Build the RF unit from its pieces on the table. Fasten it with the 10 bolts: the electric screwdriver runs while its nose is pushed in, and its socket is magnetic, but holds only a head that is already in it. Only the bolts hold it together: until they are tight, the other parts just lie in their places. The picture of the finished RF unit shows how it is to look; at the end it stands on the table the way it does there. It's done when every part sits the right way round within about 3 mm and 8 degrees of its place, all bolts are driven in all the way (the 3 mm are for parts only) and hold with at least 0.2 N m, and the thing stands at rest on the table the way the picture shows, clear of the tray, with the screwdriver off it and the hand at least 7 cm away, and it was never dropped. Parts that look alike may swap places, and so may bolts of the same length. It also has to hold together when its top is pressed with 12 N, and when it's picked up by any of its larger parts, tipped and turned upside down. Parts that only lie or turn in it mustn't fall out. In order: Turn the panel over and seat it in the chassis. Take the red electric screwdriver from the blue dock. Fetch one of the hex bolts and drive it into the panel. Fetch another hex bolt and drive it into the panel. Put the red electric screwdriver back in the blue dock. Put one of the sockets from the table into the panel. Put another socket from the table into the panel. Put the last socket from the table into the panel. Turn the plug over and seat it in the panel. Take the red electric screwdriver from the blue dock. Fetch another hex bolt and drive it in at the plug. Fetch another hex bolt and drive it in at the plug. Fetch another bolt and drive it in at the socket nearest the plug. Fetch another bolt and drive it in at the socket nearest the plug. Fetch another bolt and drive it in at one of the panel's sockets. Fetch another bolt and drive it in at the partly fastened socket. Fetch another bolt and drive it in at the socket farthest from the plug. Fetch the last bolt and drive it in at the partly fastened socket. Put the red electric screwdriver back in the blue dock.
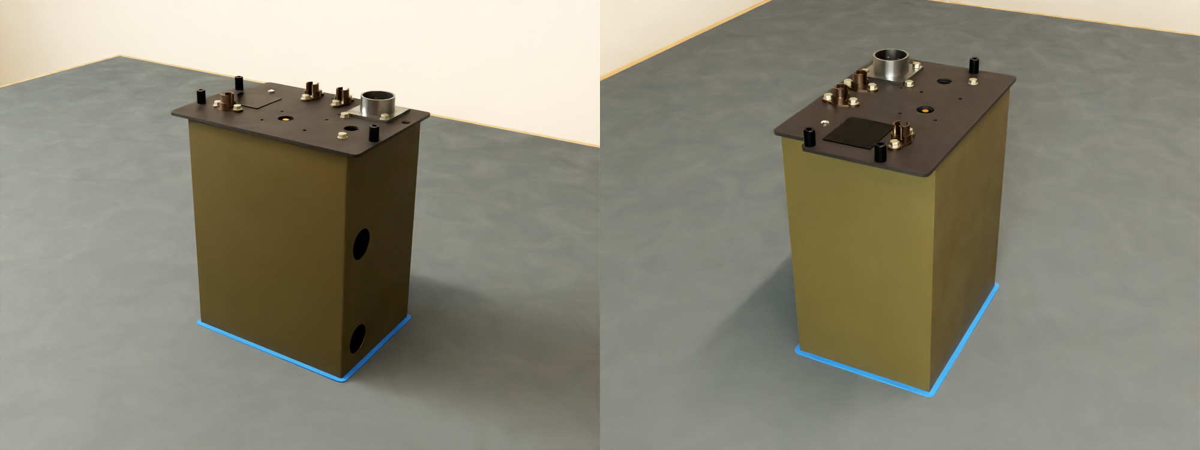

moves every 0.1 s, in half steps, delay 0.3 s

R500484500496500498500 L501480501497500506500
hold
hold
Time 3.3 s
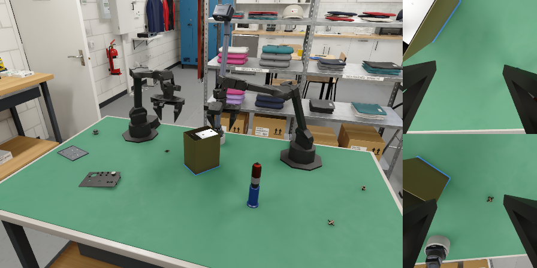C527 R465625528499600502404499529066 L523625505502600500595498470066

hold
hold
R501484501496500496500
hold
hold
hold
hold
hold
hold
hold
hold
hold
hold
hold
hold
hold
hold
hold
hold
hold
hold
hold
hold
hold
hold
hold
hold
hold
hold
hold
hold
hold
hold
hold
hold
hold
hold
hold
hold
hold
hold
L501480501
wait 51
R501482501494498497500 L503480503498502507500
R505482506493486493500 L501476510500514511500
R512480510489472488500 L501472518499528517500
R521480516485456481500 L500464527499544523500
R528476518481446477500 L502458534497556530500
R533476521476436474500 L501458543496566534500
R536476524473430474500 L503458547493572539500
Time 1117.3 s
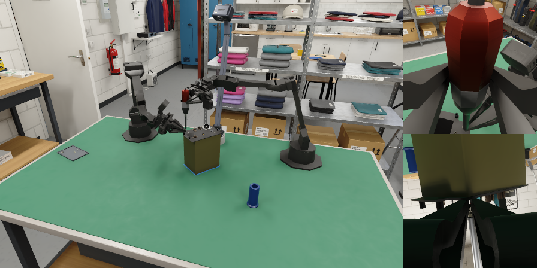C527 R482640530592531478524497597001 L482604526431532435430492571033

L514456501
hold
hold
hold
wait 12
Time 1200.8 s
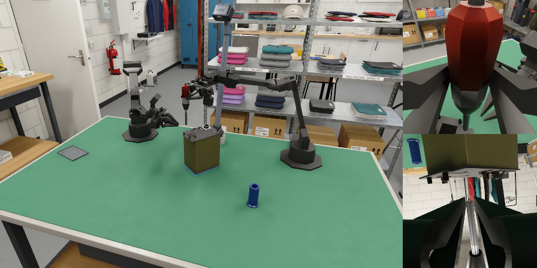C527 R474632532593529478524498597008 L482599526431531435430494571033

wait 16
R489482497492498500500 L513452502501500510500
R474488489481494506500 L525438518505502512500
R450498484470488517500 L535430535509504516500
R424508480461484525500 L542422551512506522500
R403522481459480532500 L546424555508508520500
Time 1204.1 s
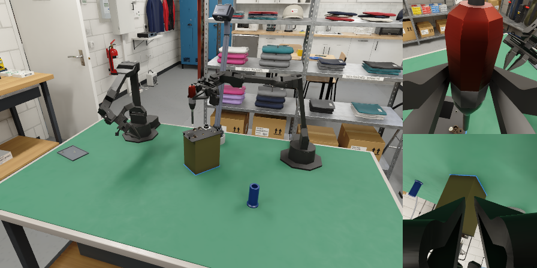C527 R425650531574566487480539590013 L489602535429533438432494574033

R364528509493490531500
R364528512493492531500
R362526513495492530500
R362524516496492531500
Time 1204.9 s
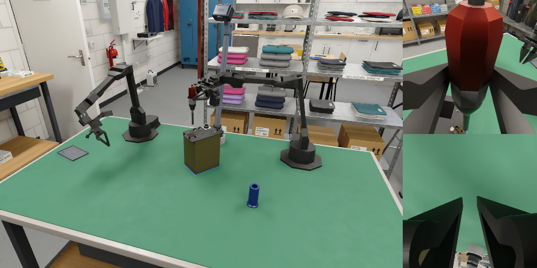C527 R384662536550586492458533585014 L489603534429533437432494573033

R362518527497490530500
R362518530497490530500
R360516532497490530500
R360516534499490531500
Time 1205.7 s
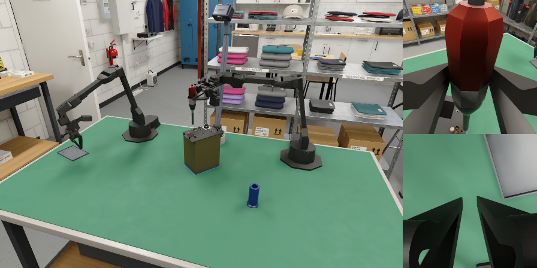C527 R344672546524597495441518579014 L489603534429533437432494573033

R381504537500488527500
R395504534499490525500
R413508529499492523500
R435514524499494517500
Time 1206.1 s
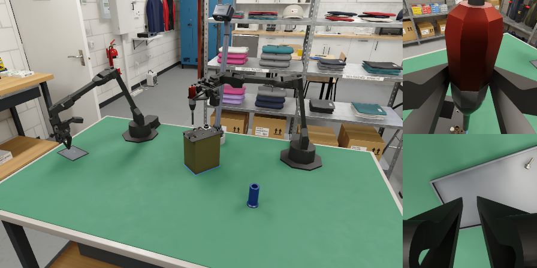C527 R324675552510600497434509574014 L489603534429533437432494573033

R461522517501496510500
R481520509
hold
hold
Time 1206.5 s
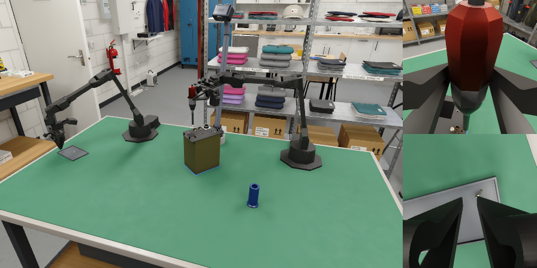C527 R312679558500600498430501571014 L489603534429533437432494573033

hold
R494494500
hold
hold
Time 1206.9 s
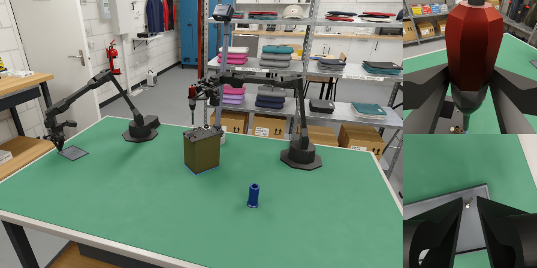C527 R310682559498600499429499571014 L489603534429533437432494573033

hold
R494492500
hold
hold
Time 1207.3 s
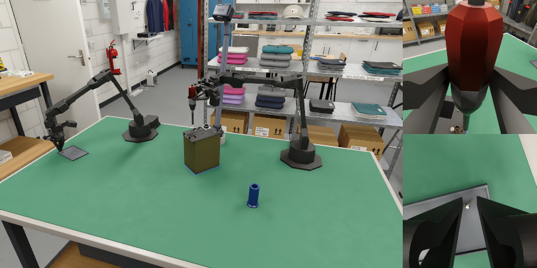C527 R310683559498600499429500571014 L489603534429533437432494573033

hold
hold
hold
hold
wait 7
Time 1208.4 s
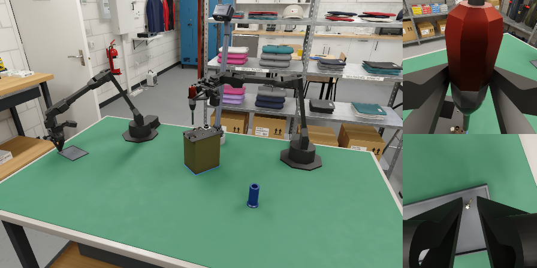C527 R310683559498600499429499571014 L489603534429533437432494573033

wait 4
L516448488
L516452485
L518456484
L518460481
L519458482
L517456486
L516454491
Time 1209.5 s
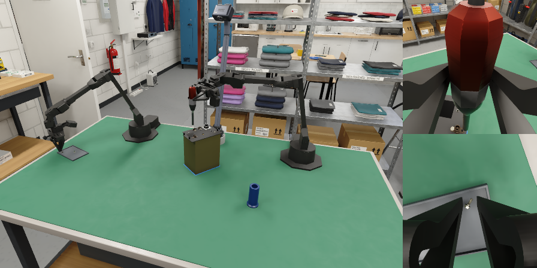C527 R310683559498600499429499571014 L489603534429533438432494574033

L514452492
L514454492
L516458491
L514456492
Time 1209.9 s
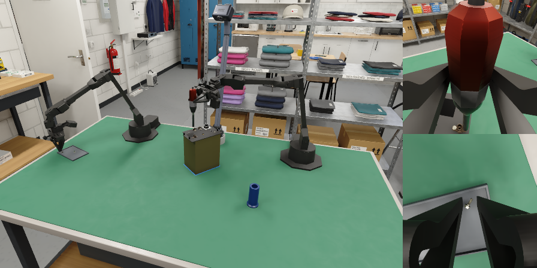C527 R310683559498600499429499571014 L490605533429533437432494573033

L514452495
L512450492
L510448488
L512452492
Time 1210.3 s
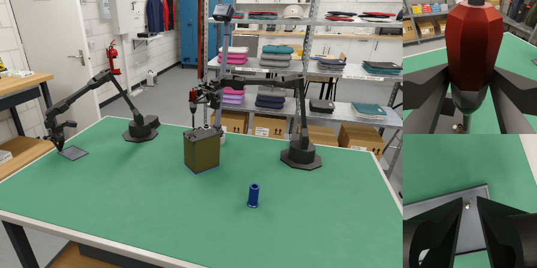C527 R310683559498600499429499571014 L490606533429532437432493573033

L514458498
L514462498
L513464496
L513460496
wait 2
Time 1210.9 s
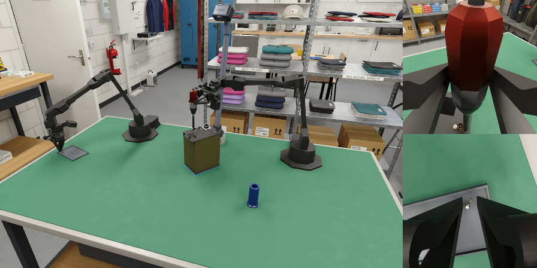C527 R310683559498600499429500571014 L490607533429532437432493573033

L513456496
hold
hold
hold
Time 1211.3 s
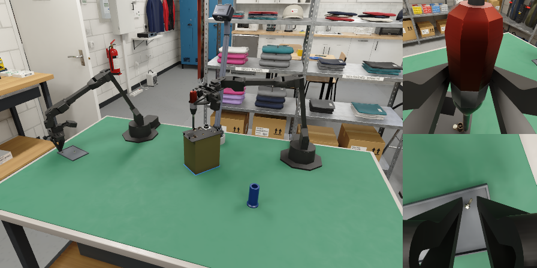C527 R310683559498600499429500571014 L490607533429532437432493573033

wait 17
L511462498
L513476502
L513490502
L514506501500500508500
L511516498
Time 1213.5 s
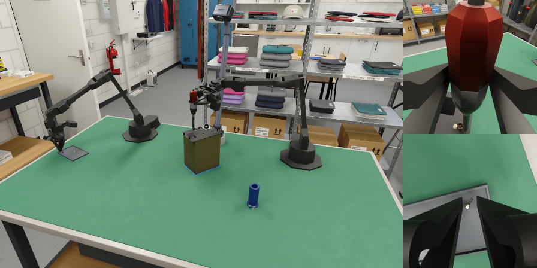C527 R310683559498600499429500571014 L490607533429532437432493573033

L509514497
hold
hold
hold
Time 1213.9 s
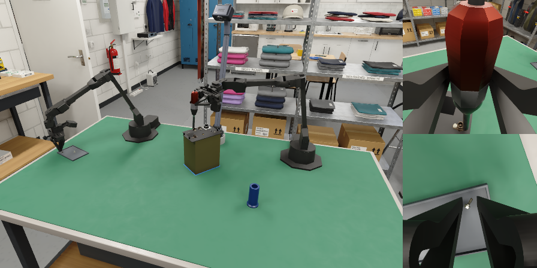C527 R310683559498600499429500571014 L492608533428528437432491573033

L503510497
hold
hold
hold
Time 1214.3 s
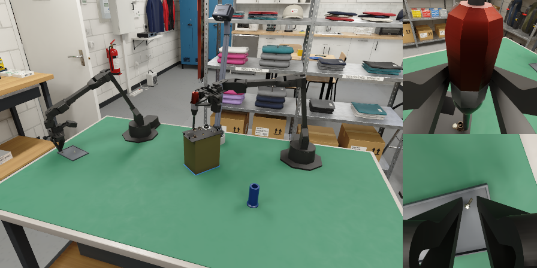C527 R310683559498600499429500571014 L492608533427527437433490573033

hold
hold
hold
hold
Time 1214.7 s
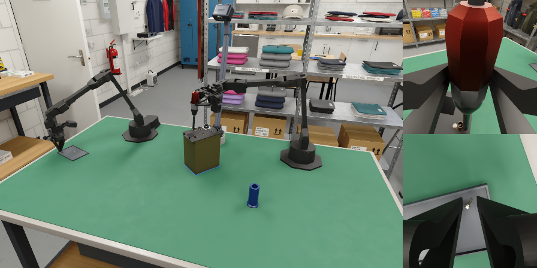C527 R310683559498600499429500571014 L492608533427527437433490573033

hold
L500510497
hold
hold
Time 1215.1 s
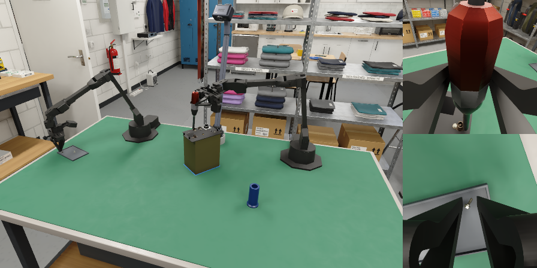C527 R310683559498600499429500571014 L492608533427527437433490573033

hold
hold
hold
hold
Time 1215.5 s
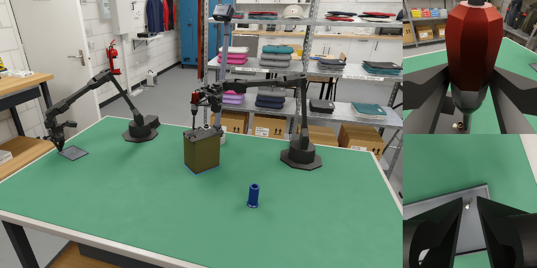C527 R310683559498600499429500571014 L492609533427527437433490573033

hold
hold
hold
L501510499
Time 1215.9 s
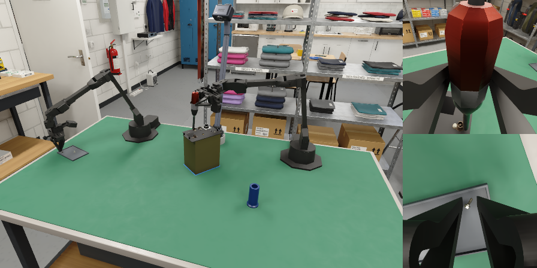C527 R310683559498600499429500571014 L492609533427527437433490573033

hold
hold
hold
hold
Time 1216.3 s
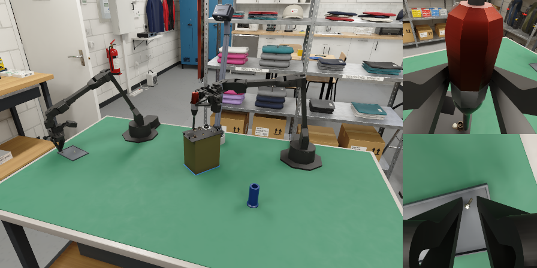C527 R310683559498600499429500571014 L492609533427527437433490573033

hold
hold
hold
hold
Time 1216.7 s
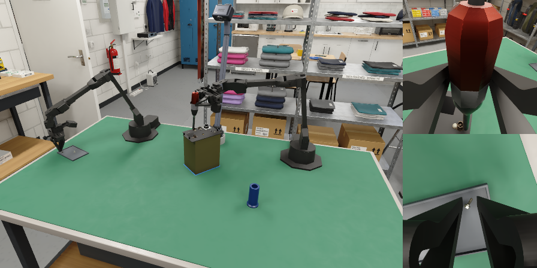C527 R310683559498600499429500571014 L492609533427527437433490573033

hold
hold
hold
hold
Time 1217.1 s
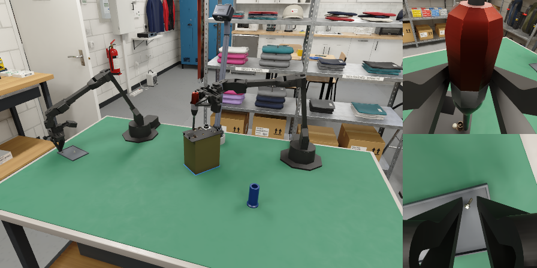C527 R310683559498600499429500571014 L492609533427527437433490573033

hold
L499510499
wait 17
L501508499
hold
hold
hold
L500502497
L499492496
L496480496
L493472498
L493468501
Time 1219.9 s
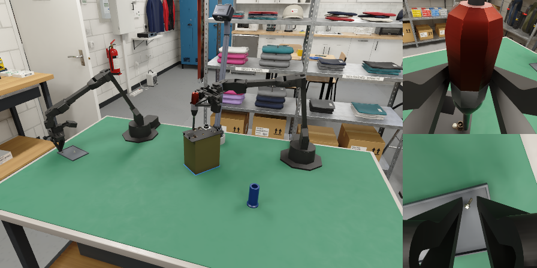C527 R310683559499600499429500571014 L492609533427528437433490573033

hold
hold
hold
hold
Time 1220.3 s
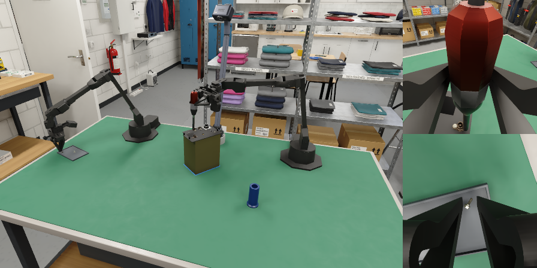C527 R310683559499600499429500571014 L491608533428530437432492573033

hold
hold
hold
hold
hold
hold
hold
L500466503
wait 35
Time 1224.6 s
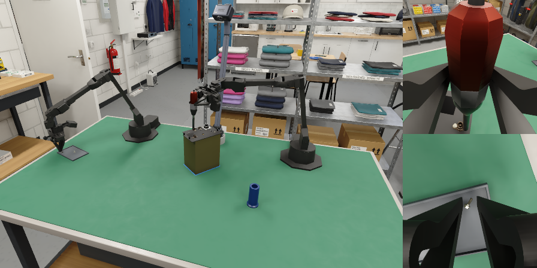C527 R310683559499600499429500571014 L491608532429531437432492573033

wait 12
R499482496497500506500
R503480492497498508500
R507490493
R505498493497498506500
R502496493
hold
hold
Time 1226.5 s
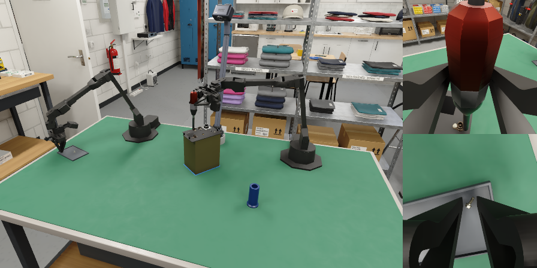C527 R311685559498600499429499570014 L491608532429531437432492573033

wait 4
R496486496498500504497
R496486496498500504508
hold
R496486496497500503497
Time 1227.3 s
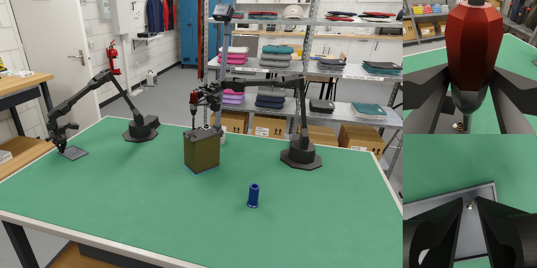C527 R312686559498600499429499570014 L491608532429531437432492573033

hold
hold
R496486496498500504497
hold
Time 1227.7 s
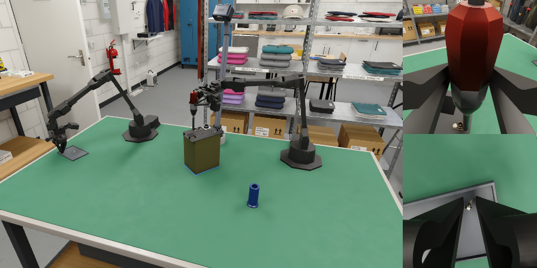C527 R312686559498600499429499570010 L491608532429531437432492573033

hold
R496486496498500504508
hold
hold
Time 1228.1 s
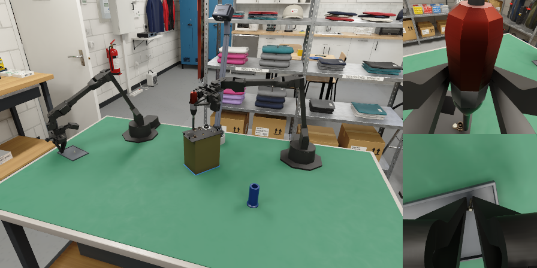C527 R312686559498600499429499570006 L491608532429531437432492573033

hold
hold
hold
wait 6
R496480496
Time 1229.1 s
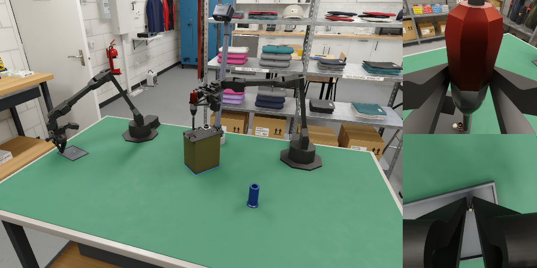C527 R312686559498600499429499570006 L491608532429531437432492573033

R494468500
R496456504497500506500
R494456508495500507500
R494464508
R495484510497500506500
